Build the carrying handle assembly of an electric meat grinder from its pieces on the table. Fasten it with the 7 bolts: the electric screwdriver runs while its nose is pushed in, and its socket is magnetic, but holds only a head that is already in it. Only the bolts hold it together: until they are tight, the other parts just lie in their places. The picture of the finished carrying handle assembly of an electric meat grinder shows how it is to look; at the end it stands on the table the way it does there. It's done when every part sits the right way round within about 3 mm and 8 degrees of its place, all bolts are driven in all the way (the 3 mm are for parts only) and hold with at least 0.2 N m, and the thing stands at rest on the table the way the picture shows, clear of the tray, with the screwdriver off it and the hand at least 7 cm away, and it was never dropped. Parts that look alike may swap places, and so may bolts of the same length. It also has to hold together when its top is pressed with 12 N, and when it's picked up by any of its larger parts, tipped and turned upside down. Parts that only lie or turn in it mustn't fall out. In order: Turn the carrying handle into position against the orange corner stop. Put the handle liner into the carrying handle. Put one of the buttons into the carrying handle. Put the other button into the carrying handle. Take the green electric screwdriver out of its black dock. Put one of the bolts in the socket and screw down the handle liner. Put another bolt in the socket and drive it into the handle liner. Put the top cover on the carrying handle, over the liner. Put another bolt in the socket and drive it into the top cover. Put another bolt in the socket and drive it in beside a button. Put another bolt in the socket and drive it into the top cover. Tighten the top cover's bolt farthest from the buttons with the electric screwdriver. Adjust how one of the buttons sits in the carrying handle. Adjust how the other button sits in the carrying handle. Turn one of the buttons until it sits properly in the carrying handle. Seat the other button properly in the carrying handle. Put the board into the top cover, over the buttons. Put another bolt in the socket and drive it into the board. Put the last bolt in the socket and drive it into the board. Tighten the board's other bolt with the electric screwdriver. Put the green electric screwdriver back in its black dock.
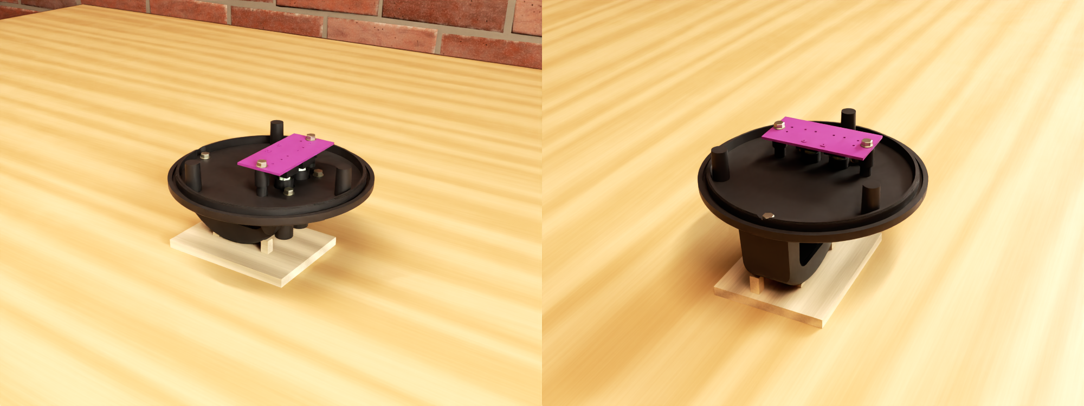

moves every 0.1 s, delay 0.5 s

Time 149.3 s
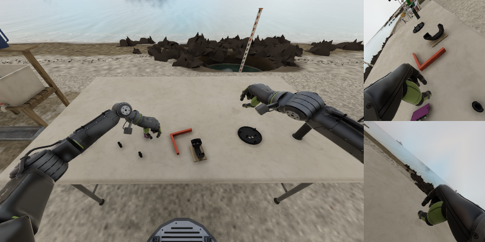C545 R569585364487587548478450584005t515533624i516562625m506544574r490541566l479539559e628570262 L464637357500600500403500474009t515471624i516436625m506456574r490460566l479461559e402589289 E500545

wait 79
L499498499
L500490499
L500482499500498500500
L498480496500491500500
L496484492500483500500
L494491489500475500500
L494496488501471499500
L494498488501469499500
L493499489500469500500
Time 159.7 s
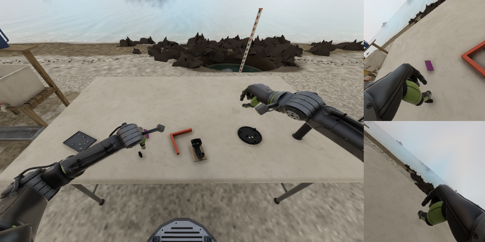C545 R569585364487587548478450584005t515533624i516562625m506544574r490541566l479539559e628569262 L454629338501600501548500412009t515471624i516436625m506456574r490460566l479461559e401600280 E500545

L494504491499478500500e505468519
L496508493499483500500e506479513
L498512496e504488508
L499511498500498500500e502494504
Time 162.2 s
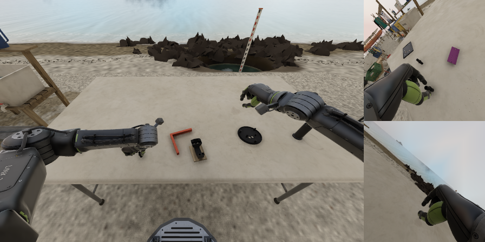C545 R569585364487587548478450584005t515533624i516562625m506544574r490541566l479539559e628569262 L450635332499600500591501458005t515467624i516438625m506456574r490460566l479461559e403573297 E500545

Lm500500497r500500498l500500498
Lt500495499i501505499r500500497l500500497
Lm500500497
Lm500500498r500499498
Lm500500498
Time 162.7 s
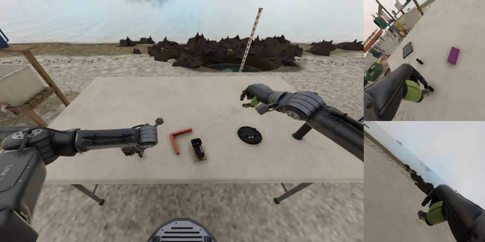C545 R569585364487587548478450584005t515533624i516562625m506544574r490541566l479539559e628569262 L450635332499600500591501458001t515464625i516440626m506456574r490460566l479461559e403573297 E500545

Ll500499499
hold
hold
L500499499
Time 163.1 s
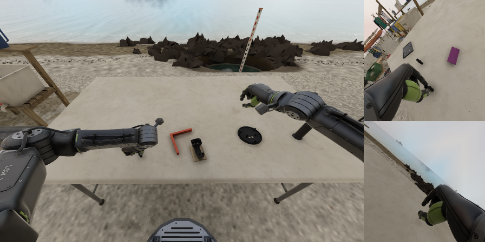C545 R569585364487587548478450584005t515533624i516562625m506544574r490541566l479539559e628569262 L450635332499600500591501458000t515464625i516441626m506456571r490460563l478461556e403573297 E500545

L500496499e500494502
L500489499e499487503
L499480499t501495498e499479504
L499475500e499475505
L499477500e499475505
L499484500
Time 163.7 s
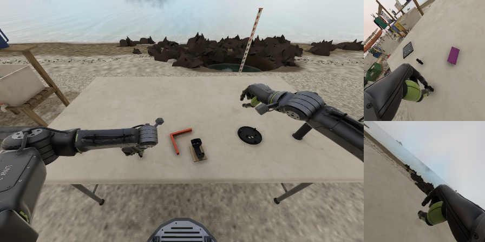C545 R569585364487587548478450584005t515533624i516562625m506544574r490541566l479539559e628569262 L450634332499600500591501458000t515464625i516441626m506456570r490459562l478460556e403572298 E500545

L499492499e500490501
hold
hold
L500500499
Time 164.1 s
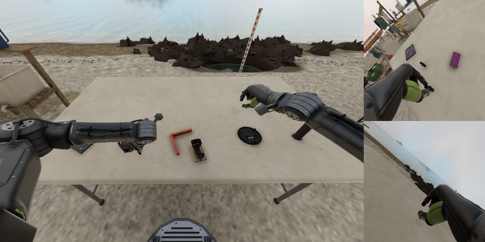C545 R567590365488587548480450584005t515533624i516562625m506544574r490541566l479539559e624574262 L448630335499600500590501456000t515464624i516441626m506456570r490459562l478460556e399568304 E500545

hold
hold
hold
hold
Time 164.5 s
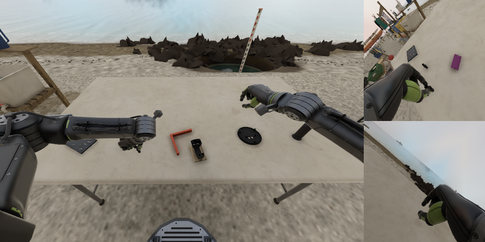C545 R567590366488587548480450584005t515533624i516562625m506544574r490541566l479539559e624573262 L447629335499600500590501456000t515464624i516441626m506456570r490459562l478460556e399565304 E500545

hold
hold
hold
hold
Lt501496499
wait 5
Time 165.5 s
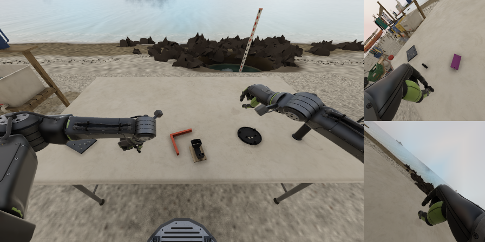C545 R567590365488587548480450584005t515533624i516562625m506544574r490541566l479539559e624573262 L448628335499600500590501456000t515464624i516441626m506456570r490459562l478460556e399565304 E500545

hold
Lt500496499
hold
hold
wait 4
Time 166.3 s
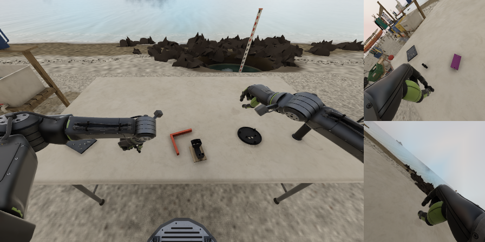C545 R567590366488587548480450584005t515533624i516562625m506544574r490541566l479539559e624573262 L448628335499600500590501456001t516464625i516441626m506456570r490459562l478460556e399565304 E500545

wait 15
L499493499e500492501
L500486499e501482502
Re500503501 L503478499500503500500e502471503
L506473500499508500500e504464503
Re500505501 L511479500499515502500e507468502
L517485502500523503500
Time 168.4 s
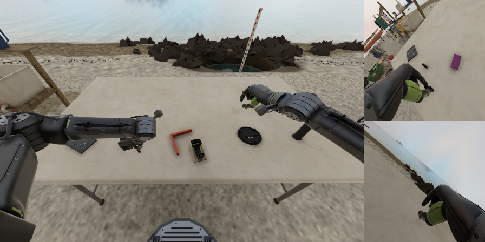C545 R567590366488587548480450584005t515533624i516562625m506544574r490541566l479539559e624573262 L448628335499600500590501456001t516464625i516441626m506456570r490459562l478460556e399564304 E500545

L520497501498528504500
L523496503499530503500e506491503
L523500502500531503500
L522499502501531503500
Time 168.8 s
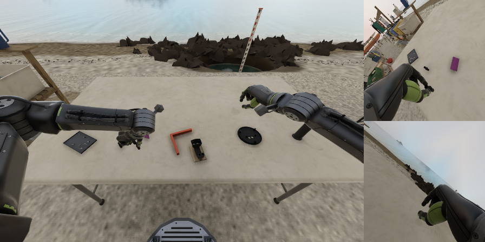C546 R567589366488586549480450584005t515533624i516562625m506544574r490541566l479539559e624573262 L451618336499600500584501446001t516464625i516441626m506456570r490459562l478460556e401550305 E500545

L522499502501531503500
L522498502502531503500
L523499502502531503500
L522499502502531502500
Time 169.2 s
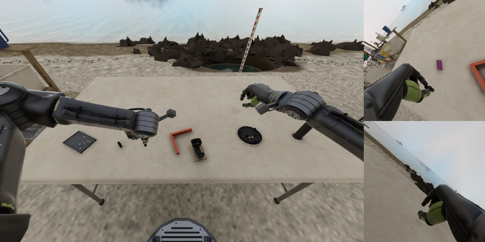C545 R569584364487587548478450584005t515533624i516562625m506544574r490541566l479539559e628569262 L462612334493600500554504416001t516464625i516441626m506456570r490459562l478460556e407542303 E500545

L523499502502531502500
L523500501503531502500
L522500501503531501500e496497497
L521499502503530501500
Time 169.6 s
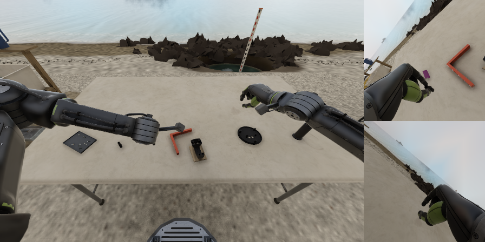C545 R569585364487587548478450584005t515533624i516562625m506544574r490541566l479539559e628569262 L472612335489599506510507401001t516464625i516441626m506456570r490459562l478460556e407541302 E500545

L520498503504530500500
L520499502504531500500
L521499502504531500500e500494498
L521499502503531499500
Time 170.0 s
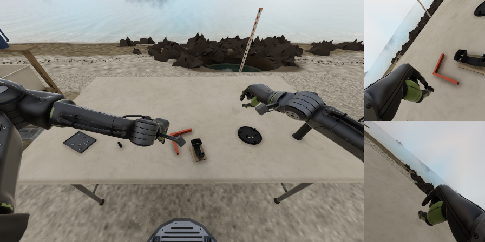C545 R569585364487587548478450584005t515533624i516562625m506544574r490541566l479539559e628569262 L483613336490598515464510407001t516464625i516441626m506456570r490459562l478460556e406541302 E500545

L521499502503531499500
L521498503503531498500e518477505
L521499503503531498500
L521499504504531497500
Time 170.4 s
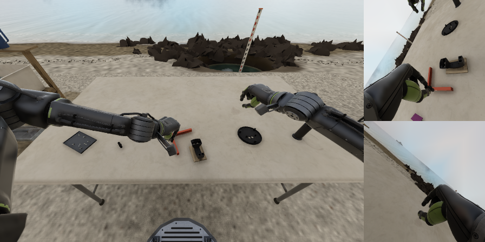C545 R569585364487587548478450584005t515533624i516562625m506544574r490541566l479539559e628569262 L492613338497597523426514434001t516464625i516441626m506456570r490459562l478460556e405539301 E500545

L521500504503530497500e552468506
L521498504503530497500
L517503501502527498500e535500509
L513509501501521498500e518517511
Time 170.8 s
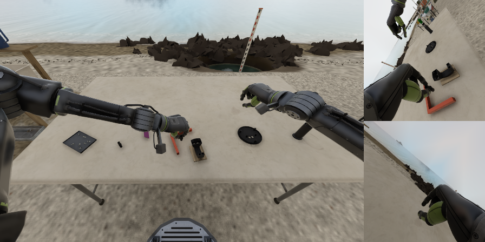C545 R569584364487587548478450584005t515533624i516562625m506544574r490541566l479539559e628568262 L502612339510596526405517475001t516464625i516441626m506456570r490459562l478460556e414529303 E500545

L507513500500513498500
L502513499500505499500
L501507498e499510503
hold
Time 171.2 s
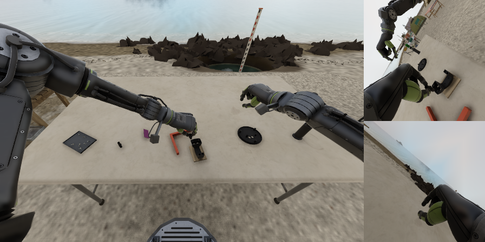C545 R569585364487587548479450584005t515533624i516562625m506544574r490541566l479539559e628569262 L512613341525594523404521518001t516464625i516441626m506456570r490459562l478460556e432521306 E500545

hold
hold
hold
hold
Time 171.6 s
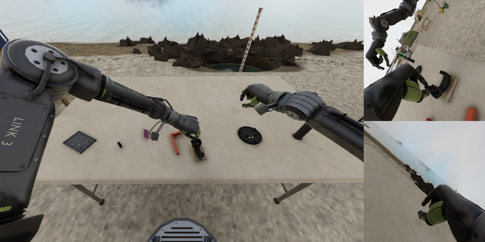C546 R569585364487587548478450584005t515533624i516562625m506544574r490541566l479539559e628569262 L514618341528594520407522529000t516464625i516442626m506456570r490459562l478460556e434528308 E500545

hold
hold
L499499499500501500500
hold
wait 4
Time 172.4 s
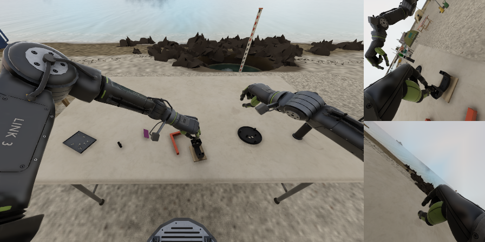C546 R569585364487587548478450584005t515533624i516562625m506544574r490541566l479539559e628569262 L514618341528594520407522529000t516464625i516442626m506456570r490459562l478460556e434528308 E500545

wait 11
L499501499
L500503500
L500505500e496510503
L500506499
L499507499
L499506499
L499504499e497510502
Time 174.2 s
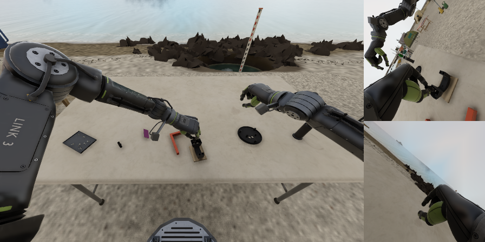C546 R569585364487587548478450584005t515533624i516562625m506544574r490541566l479539559e628569262 L514619341528594520407522530000t516464625i516442626m506456570r490459562l478460556e434529309 E500545

L500503500
hold
L500500499
L499500499e497505501
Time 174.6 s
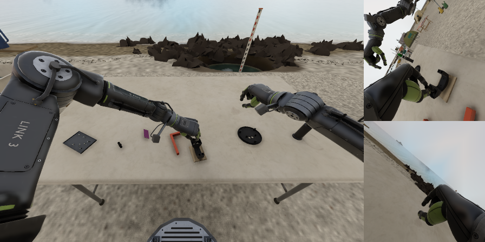C546 R569585364487587548478450584005t515533624i516562625m506544574r490541566l479539559e628569262 L514622341528594520407522530000t516464625i516442626m506456570r490459562l478460556e433533310 E500545

hold
hold
hold
hold
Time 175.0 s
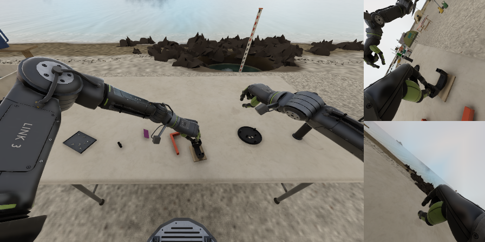C546 R569585364487587548478450584005t515533624i516562625m506544574r490541566l479539559e628569262 L515623342528594520407522530000t516464625i516442626m506456570r490459562l478460556e432535310 E500545

hold
L499500500
L499501500
hold
